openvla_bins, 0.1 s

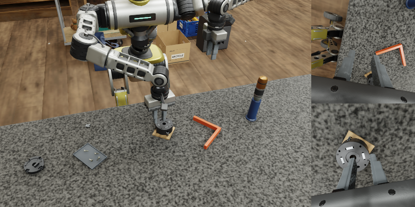R 15 63 1105, 0 77 64, -92 25 -30, 26. L 236 -209 1151, 0 77 64, 33 61 -72, 31. Base. Camera 842, 1 -77 -64

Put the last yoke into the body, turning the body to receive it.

128 126 127 128 129 129 60 128 128 128 128 128 128 73 128 128 128
